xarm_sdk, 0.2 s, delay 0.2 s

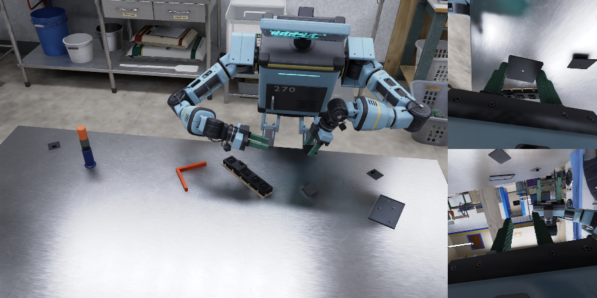R 479 -115 182, 0 97 -26, -100 -2 -5, 34. L 388 65 108, -1 -38 -92, 97 22 -10, 50. Base. Camera 1748 -100 1133, -78 -11 -61, -14 99 0
right.set_servo_cartesian([479.0, -114.7, 182.0, -168.7, 74.8, -78.0])
right.set_gripper_position(262)
left.set_servo_cartesian([388.0, 64.8, 107.9, -173.9, 21.8, 105.2])
left.set_gripper_position(385)
base.move(0.0, 0.0, 0.0)

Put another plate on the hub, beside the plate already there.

right.set_servo_cartesian([482.1, -51.4, 183.0, -179.4, 80.5, -89.5])
left.set_servo_cartesian([407.2, 52.1, 117.2, -152.8, 22.0, 143.3])
left.set_gripper_position(308)
